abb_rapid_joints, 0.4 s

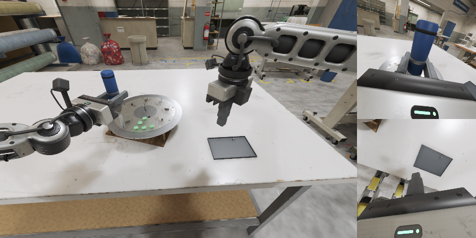R joints 104 40 -91 104 -77 95 29, 426 -150 146, 1 0 -100, 58 -82 0, 0. L joints 97 62 -115 122 -31 -39 -61, 543 155 181, 90 -44 0, -44 -90 1, 34. Torso joints 269. Base. Head -4 38. Camera 126 -6 395, 78 -6 -62, -7 -100 0
T_ROB_R: MoveAbsJ [104.4,40.4,-90.8,104.0,-77.4,95.1,29.0], vmax, fine, tool0;
T_ROB_R: g_MoveTo 0.0;
T_ROB_L: MoveAbsJ [96.8,61.6,-115.1,122.3,-31.3,-39.0,-60.6], vmax, fine, tool0;
T_ROB_L: g_MoveTo 33.6;
Set_torso [269.3];
Set_base [0.0,0.0,0.0];
Set_head [-4.1,38.1];

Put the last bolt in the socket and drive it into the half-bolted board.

T_ROB_R: MoveAbsJ [104.5,36.7,-86.8,103.6,-75.8,98.2,3.9], vmax, fine, tool0;
T_ROB_L: MoveAbsJ [97.0,61.7,-115.1,122.5,-31.0,-38.9,-60.8], vmax, fine, tool0;
T_ROB_L: g_MoveTo 0.0;
